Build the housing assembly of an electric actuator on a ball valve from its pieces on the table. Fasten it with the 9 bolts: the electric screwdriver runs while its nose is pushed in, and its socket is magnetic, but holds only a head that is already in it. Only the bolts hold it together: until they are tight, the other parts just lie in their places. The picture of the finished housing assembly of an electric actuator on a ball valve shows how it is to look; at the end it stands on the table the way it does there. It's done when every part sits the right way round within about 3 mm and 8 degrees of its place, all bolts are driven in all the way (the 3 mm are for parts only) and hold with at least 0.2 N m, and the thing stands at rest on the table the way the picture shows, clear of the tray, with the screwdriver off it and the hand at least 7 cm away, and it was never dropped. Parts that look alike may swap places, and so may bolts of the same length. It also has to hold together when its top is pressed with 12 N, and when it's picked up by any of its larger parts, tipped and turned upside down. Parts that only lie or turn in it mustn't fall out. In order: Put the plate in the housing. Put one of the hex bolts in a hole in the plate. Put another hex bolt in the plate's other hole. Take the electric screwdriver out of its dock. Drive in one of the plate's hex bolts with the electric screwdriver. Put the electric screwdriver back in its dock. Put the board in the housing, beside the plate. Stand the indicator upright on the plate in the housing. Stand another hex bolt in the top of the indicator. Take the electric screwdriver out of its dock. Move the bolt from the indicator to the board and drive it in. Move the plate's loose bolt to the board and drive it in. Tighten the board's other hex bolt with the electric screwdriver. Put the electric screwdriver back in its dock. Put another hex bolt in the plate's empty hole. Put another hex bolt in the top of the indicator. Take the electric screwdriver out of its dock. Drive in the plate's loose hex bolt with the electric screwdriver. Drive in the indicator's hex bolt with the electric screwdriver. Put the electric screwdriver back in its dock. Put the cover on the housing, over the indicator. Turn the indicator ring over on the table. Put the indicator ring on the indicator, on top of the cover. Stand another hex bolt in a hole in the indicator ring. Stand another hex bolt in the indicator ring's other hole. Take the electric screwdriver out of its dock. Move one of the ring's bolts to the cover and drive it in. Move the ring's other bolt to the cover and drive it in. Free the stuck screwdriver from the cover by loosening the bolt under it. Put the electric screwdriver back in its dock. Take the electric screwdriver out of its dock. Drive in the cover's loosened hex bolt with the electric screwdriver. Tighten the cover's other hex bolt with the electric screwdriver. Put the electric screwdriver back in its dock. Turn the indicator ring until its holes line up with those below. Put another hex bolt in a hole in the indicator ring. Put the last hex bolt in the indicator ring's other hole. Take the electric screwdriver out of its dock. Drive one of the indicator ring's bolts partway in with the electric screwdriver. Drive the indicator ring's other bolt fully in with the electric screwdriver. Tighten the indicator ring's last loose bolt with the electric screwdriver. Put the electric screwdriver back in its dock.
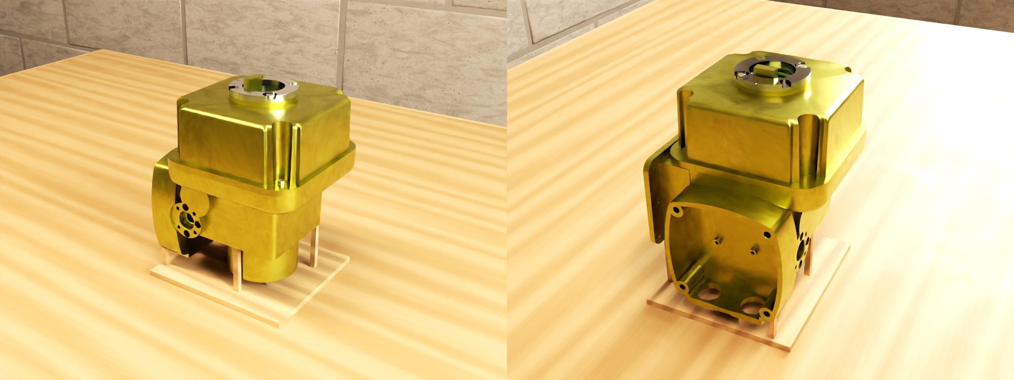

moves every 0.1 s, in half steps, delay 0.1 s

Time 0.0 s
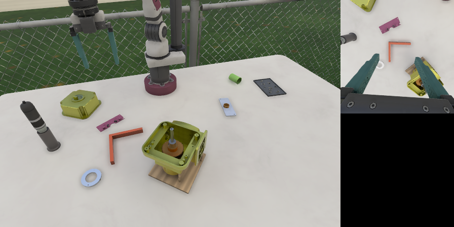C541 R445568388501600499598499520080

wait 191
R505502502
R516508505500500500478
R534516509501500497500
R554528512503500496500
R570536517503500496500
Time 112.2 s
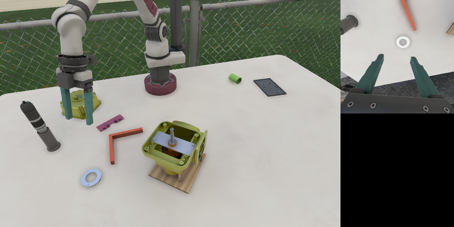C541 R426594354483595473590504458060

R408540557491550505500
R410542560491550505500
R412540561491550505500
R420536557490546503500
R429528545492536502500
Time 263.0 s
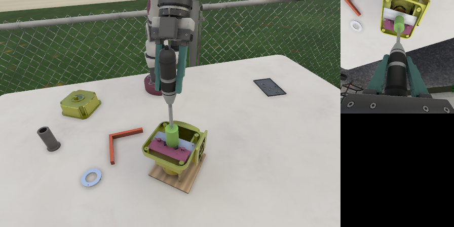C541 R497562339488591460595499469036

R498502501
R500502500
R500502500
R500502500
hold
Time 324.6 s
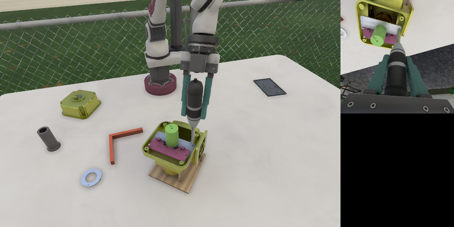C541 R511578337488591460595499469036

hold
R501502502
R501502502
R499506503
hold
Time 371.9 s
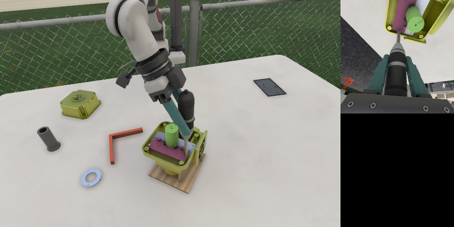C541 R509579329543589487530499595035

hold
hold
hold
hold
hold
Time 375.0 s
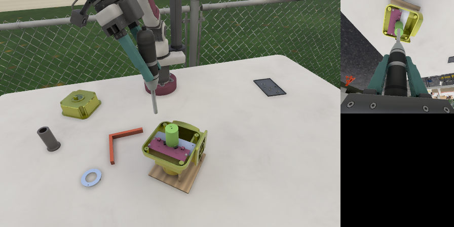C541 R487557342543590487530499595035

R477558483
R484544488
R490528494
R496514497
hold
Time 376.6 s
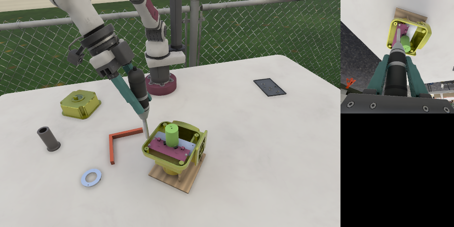C541 R483571338542590487531499595035

R500510500
R498508501
R498508501
R500508500
R501510502
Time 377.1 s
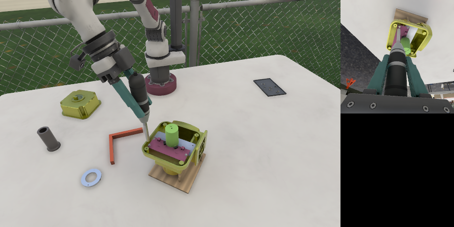C541 R483574338542590487531499595035

R501510502
R500508500
R500506500
R500504500
R498504501
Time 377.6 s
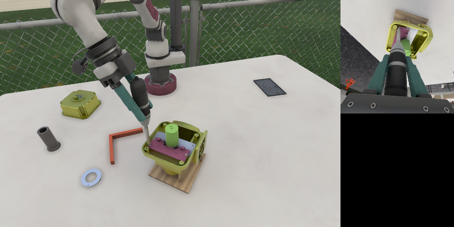C541 R483576338542590487531499595035

R498504501
R500502500
R500502500
hold
R498502501
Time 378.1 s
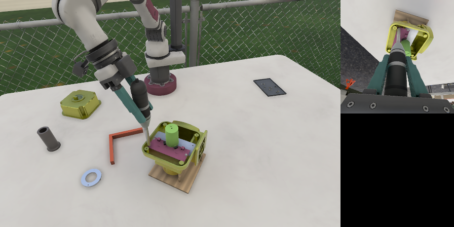C541 R483577338542590487531499595035

R498504501
R498504501
R500504500
hold
R500504500
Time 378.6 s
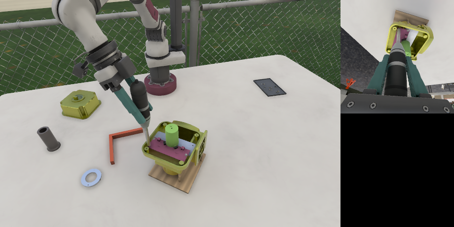C541 R483578338542590487531499595035

R500506500
hold
R500506500
hold
R503506501
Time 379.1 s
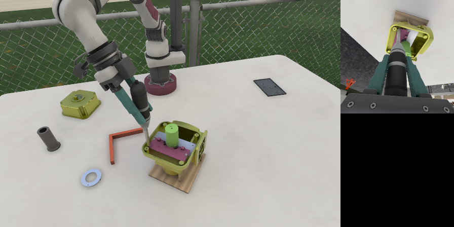C541 R483578338542590487531499595035

R500508500
hold
R500504500
R500504500
hold
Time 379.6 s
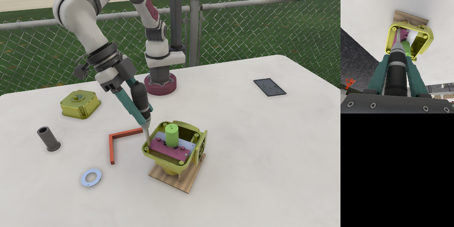C541 R483579338543590487531499595035

hold
hold
R500506500
hold
hold
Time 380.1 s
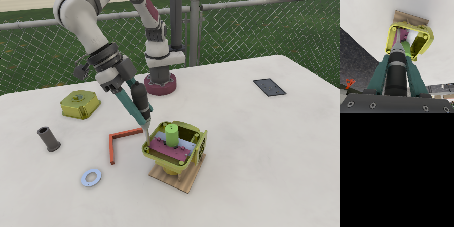C541 R483579338543589487531499595035

hold
hold
R499506498
hold
hold
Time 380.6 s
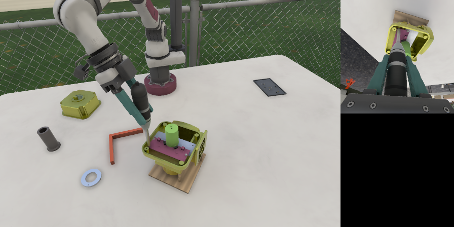C541 R483579338543589487531499595035

R500504500
hold
hold
hold
R499506498
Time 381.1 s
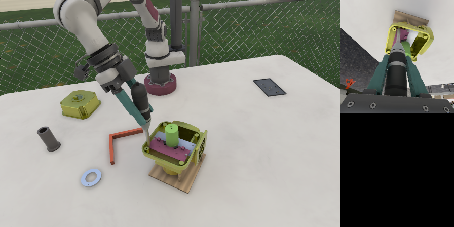C541 R483579338543590487531499595035

hold
hold
hold
hold
hold
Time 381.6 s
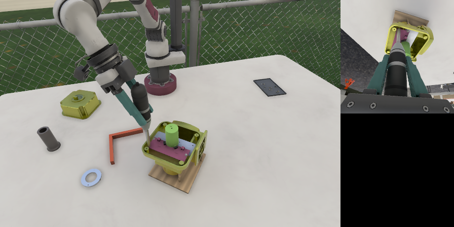C541 R483579338543590487530499595035

hold
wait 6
R500502500
R500498500
R498490501
R497480499500502500500
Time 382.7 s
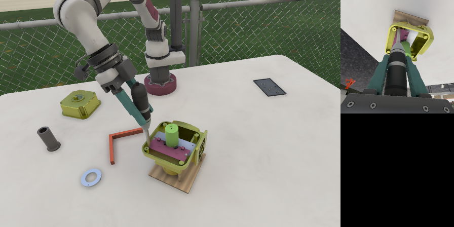C541 R483579338543590487531499595035

R488466502502510504500
R474460507506518506500
R457462514510532506500
R438468520515548508500
R422480524517560511500
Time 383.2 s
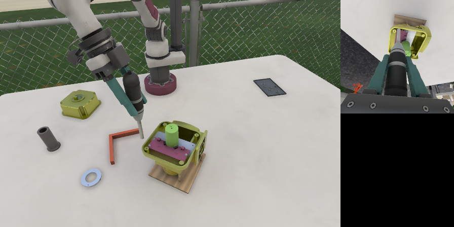C541 R476571340537592485547496588035

R414490526518568513500
R410500526516570512500
R409506529516572512500
R406506528513572511500
R406508528509574513500
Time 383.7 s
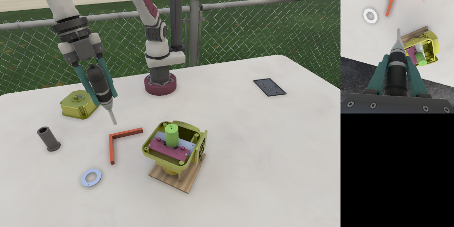C541 R453570347517597482590492543035

R406510528507574512500
R409510529505574513500
R409512529504574512500
R407512530500574513500
R405516531498572513500
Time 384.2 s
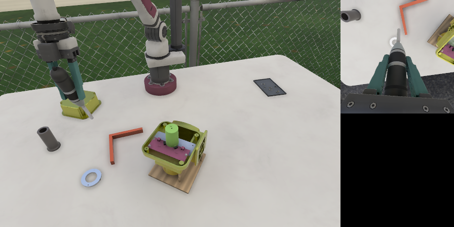C541 R429574354495599484597501478035

R403516530496572514500
R404518529494574515500
R404516529490574515500
R403516530486572517500
R402518533486570517500
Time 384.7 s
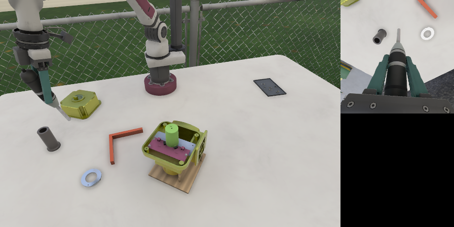C541 R404578362475596488563507422035

R406520533485566515500
R414524531484560516500
R435530524486548512500
R457540514490532507500
R476546506494518506500
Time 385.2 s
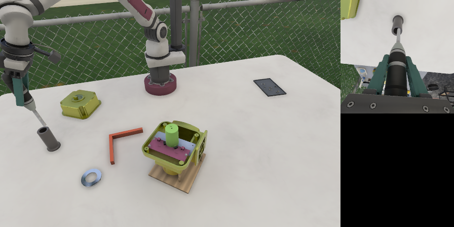C541 R383585369459591494515500401035

R490554503
R498558501
R500560500
R502556499
R503550501
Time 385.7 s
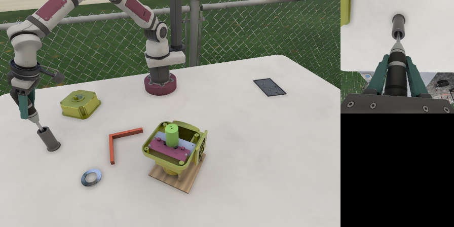C541 R380600369457590495509499400035

R501540502
R501530502
R501522502
R500514500
R500508500
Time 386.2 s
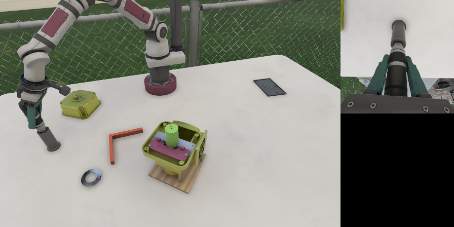C541 R381610370457590495509499400035

R500504500
R500504500
hold
hold
hold
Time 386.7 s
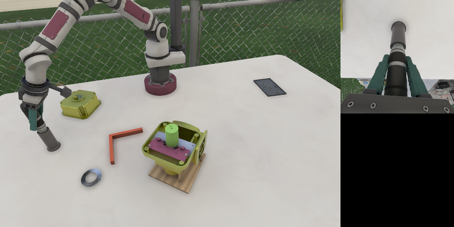C541 R381611370457590495510499400035

hold
R498502501500500500523
hold
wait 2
R500500500
hold
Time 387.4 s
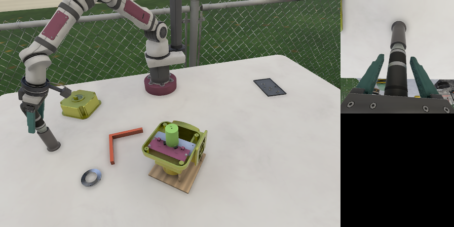C541 R381611370457590495510499400058

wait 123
R502500499
R507498501
R513498502
R522494504
R534490504
R547488507503496501500
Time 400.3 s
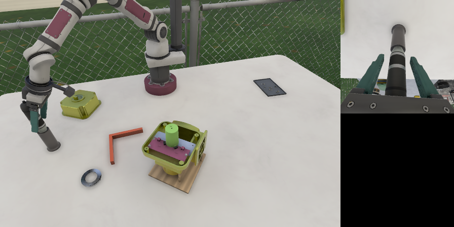C541 R385610371457590495510499400058

R557490505505490502460
R569496506511480503460
R583502505514470504460
R596506505519460506465
R604510503523450508500
